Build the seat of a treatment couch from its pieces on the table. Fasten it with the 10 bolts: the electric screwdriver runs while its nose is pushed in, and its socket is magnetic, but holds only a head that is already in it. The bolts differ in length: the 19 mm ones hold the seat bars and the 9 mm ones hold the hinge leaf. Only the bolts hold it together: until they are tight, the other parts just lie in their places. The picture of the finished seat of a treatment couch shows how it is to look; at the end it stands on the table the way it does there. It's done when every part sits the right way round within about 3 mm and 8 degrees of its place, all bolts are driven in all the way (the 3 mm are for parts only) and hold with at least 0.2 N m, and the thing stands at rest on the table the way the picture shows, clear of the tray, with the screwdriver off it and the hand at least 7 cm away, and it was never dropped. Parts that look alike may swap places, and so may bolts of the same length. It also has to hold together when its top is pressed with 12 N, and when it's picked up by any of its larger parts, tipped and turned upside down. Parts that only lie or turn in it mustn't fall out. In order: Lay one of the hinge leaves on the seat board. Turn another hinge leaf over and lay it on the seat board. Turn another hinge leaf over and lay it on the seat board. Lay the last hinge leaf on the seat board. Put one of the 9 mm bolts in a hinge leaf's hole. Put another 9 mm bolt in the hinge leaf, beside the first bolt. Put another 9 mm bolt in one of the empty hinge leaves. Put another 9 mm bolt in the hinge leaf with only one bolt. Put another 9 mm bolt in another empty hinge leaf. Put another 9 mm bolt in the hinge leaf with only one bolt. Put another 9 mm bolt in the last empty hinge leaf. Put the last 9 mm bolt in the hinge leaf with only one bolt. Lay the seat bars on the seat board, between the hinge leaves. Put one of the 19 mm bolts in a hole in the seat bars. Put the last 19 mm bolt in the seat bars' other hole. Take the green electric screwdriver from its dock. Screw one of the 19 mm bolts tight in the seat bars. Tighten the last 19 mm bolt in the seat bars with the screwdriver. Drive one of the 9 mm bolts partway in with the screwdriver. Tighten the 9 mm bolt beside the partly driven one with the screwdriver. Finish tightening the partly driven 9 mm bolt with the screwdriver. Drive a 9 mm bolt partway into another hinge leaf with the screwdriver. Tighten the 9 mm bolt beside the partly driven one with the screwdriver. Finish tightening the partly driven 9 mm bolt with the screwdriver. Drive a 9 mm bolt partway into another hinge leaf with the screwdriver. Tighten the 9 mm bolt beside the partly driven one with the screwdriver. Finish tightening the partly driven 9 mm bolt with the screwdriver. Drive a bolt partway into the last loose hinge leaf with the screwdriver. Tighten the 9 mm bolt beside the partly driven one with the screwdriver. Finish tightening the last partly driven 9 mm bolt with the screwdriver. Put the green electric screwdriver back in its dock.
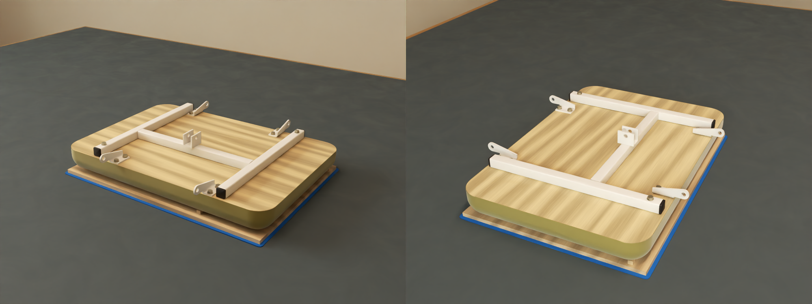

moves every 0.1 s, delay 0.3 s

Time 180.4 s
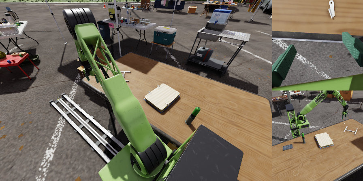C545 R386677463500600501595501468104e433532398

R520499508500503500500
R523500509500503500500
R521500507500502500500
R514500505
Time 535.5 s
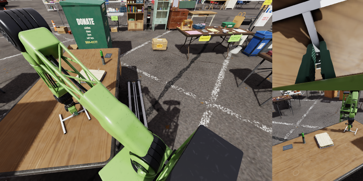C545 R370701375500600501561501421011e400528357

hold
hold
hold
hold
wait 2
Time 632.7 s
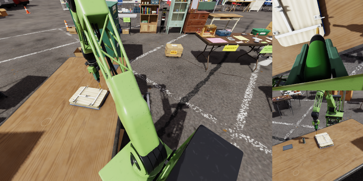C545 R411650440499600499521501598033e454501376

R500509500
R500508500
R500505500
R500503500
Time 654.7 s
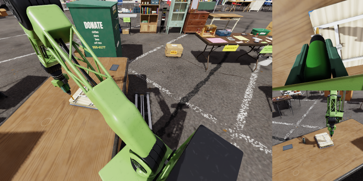C545 R355656406499600499520501598033e420510357

hold
hold
hold
hold
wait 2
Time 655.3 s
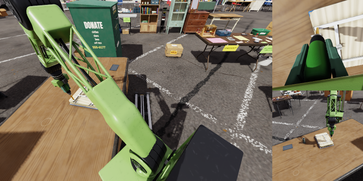C545 R355656406499600499520501598033e420510357

hold
hold
R500501500
R500502500
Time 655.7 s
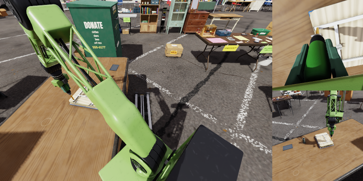C545 R355656406499600499520501598033e420510357

R500503500
R500503500
R500503500
R500504500
hold
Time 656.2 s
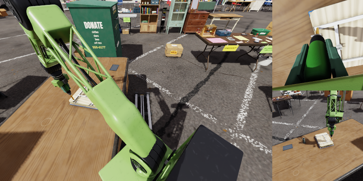C545 R355657406499600499520501598033e420510357

hold
hold
hold
hold
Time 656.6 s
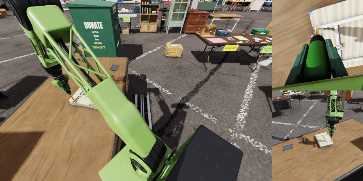C545 R355657406499600499520501598033e419510358

hold
R500503500
hold
hold
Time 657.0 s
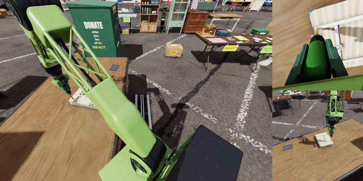C545 R355657406499600499520501598033e419510358

hold
R500503500
hold
hold
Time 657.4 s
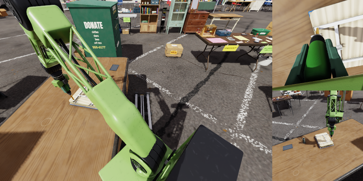C545 R355657406499600499520501598033e419510358

hold
R500503500
hold
hold
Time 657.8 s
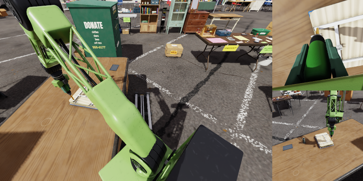C545 R355657406499600499520501598033e419510358

hold
hold
hold
R500503500
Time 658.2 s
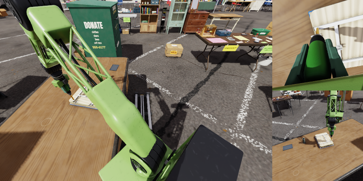C545 R355657406499600499520501598033e419511358

hold
hold
hold
hold
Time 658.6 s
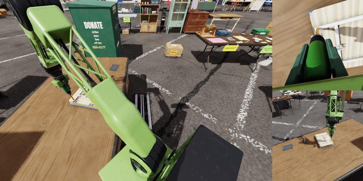C545 R355658406499600499520501598033e419511358

hold
hold
hold
hold
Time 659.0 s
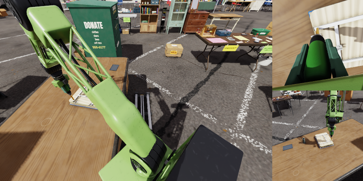C545 R355658406499600499520501598033e419511358

hold
hold
hold
hold
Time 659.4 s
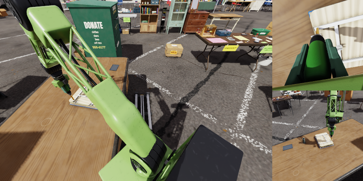C545 R355658406499600499520501598033e419511358

hold
R500503500
hold
hold
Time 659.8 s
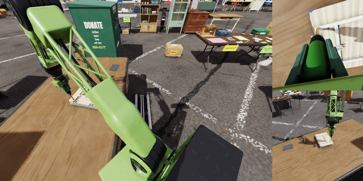C545 R355658406499600499520501598033e419511358

hold
hold
hold
hold
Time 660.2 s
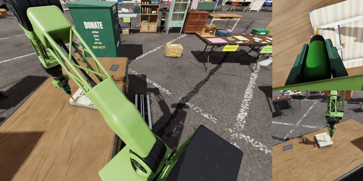C545 R355658406499600499520501598033e419511358

hold
hold
hold
hold
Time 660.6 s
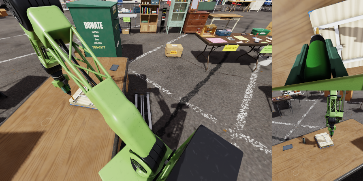C545 R355658406499600499520501598033e419511358

hold
R500503500
hold
hold
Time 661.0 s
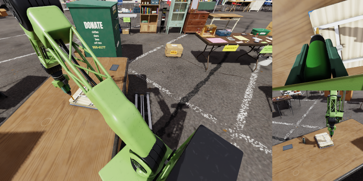C545 R355658406499600499520501598033e419511358

hold
hold
hold
hold
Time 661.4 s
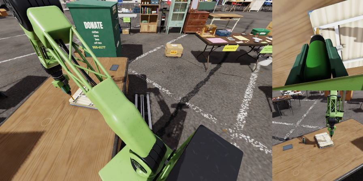C545 R355658406499600499520501598033e419511358

hold
hold
hold
R500503500
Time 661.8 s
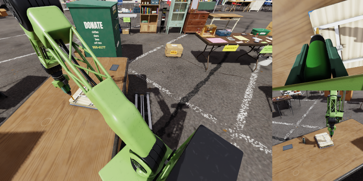C545 R355658406499600499520501598033e419511358

hold
hold
hold
hold
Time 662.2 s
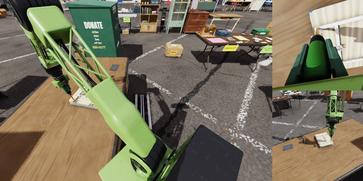C545 R355658406499600499520501598033e419511358

hold
hold
hold
hold
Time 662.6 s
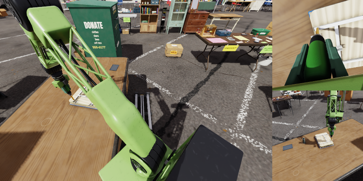C545 R355658406499600499519501598033e419511358

R500503500
hold
hold
hold
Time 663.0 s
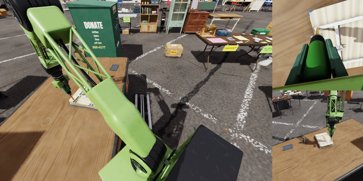C545 R355659406499600499520501598033e419511358

hold
hold
hold
hold
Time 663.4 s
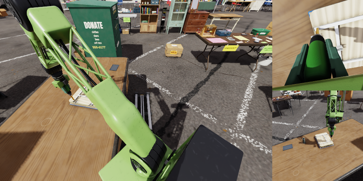C545 R355659406499600499520501598033e419511358

hold
hold
hold
hold
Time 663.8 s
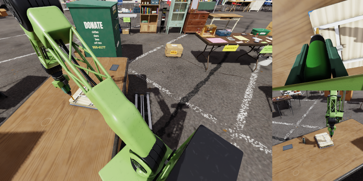C545 R355659406499600499520501598033e419511358

hold
hold
hold
hold
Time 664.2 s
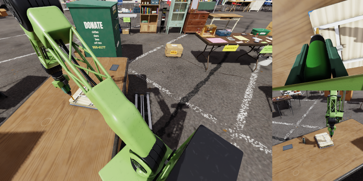C545 R355659406499600499520501598033e419511358

hold
hold
hold
hold
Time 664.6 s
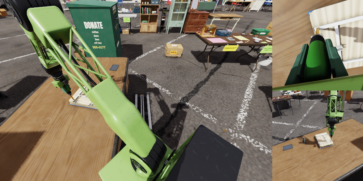C545 R355659406499600499520501598033e419511358

hold
hold
R500501500
R500500500
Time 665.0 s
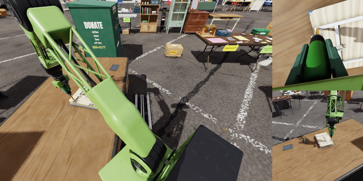C545 R355659406499600499520501598033e419511358

R500500500
R500500500
hold
hold
hold
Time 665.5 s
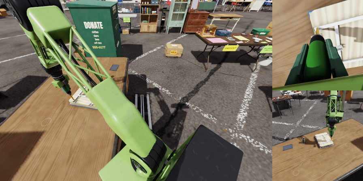C545 R355658406499600499520501598033e419511358

hold
hold
hold
hold
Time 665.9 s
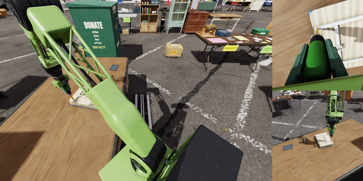C545 R355658406499600499520501598033e419511358

hold
hold
hold
hold
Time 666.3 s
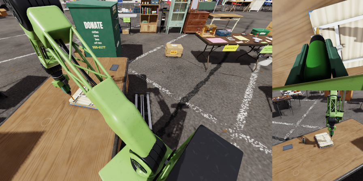C545 R355658406499600499520501598033e419511358

hold
hold
hold
hold
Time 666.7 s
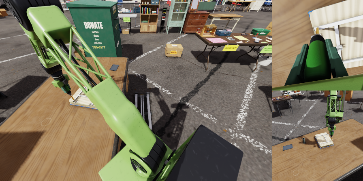C545 R355658406499600499520501598033e419511358

hold
hold
hold
R500500500
hold
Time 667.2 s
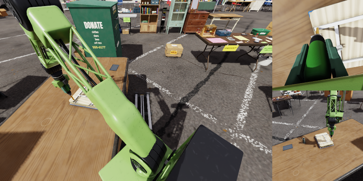C545 R355658406499600499520501598033e419511358

R500498500
R500496500
R500493500
R501490500
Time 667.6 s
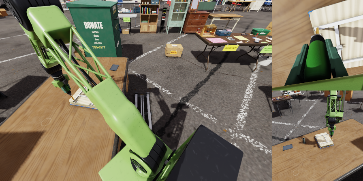C545 R355658406499600499520501598033e419511358

R503487500
R505487500
R510492499
R515500498
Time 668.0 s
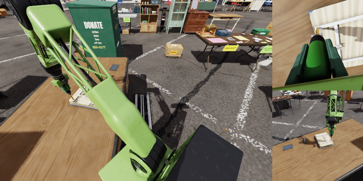C545 R356655406499600499520501598033e421509357

R512505499
R506505500
R502504500
hold
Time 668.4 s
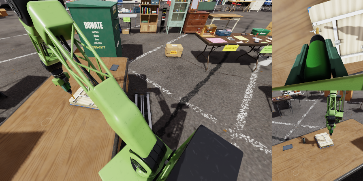C545 R360653405498600499520501598033e424506356

hold
hold
hold
hold
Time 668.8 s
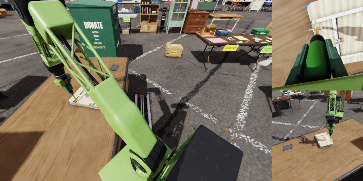C545 R361655405499600499520501598033e424507357

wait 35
R501500500
R503501500
R505503500
R506505500
R505506500
R503506500
R501505500
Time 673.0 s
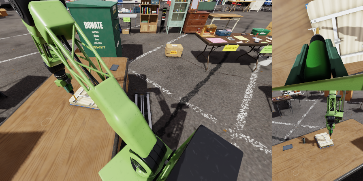C545 R362656405499600499520501598033e424507357

hold
R500501500
hold
R500501500
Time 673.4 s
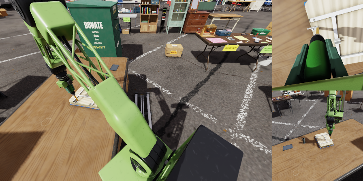C545 R364659405499600499520501598033e423508358

hold
R501500499
hold
R500500498
